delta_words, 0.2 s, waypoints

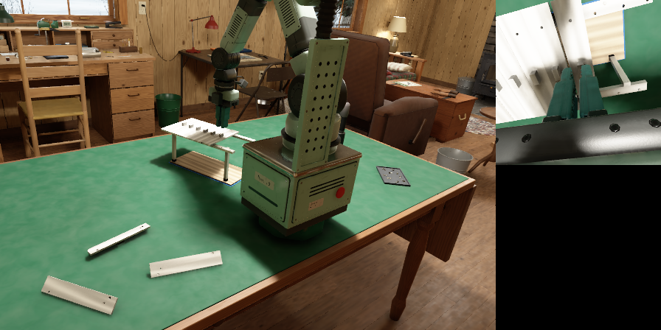R -54 448 1281, 0 100 0, 82 0 -58, 10. Camera 1392, 3 42 90, 100 -8 0

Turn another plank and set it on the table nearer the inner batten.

R left 9 up 32 away 1 cw 10 open 40
